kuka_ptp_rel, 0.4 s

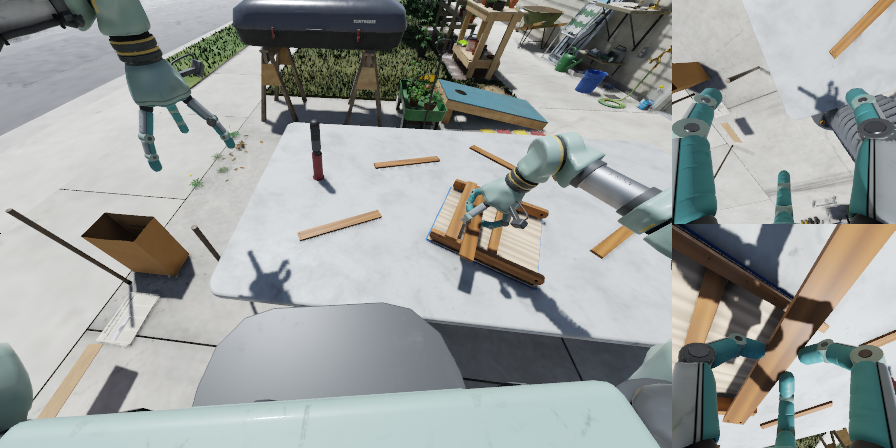R joints 67 67 -68 91 -119 95 116, 502 -420 865, 12 20 -97, 54 81 23, 36, tips 0 -30 133, 19 15 131, -19 15 131. L joints 120 38 -109 77 -107 118 -94, 553 281 1098, 0 0 -100, 0 -100 0, 142, tips 0 82 147, 71 -41 147, -71 -41 147. Torso joints 330. Base. Head -3 51. Camera 102 -5 1359, 63 -3 -77, -5 -100 0

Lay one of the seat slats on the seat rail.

R: PTP_REL {A1 -2.80, A2 -0.39, A3 0.45, A4 -2.07, A5 0.81, A6 -3.35, A7 -0.05}
R: GRIP(21.2)
L: PTP_REL {A1 0.02, A2 0.01, A3 0.01, A4 0.05, A5 0.00, A6 0.00, A7 0.04}
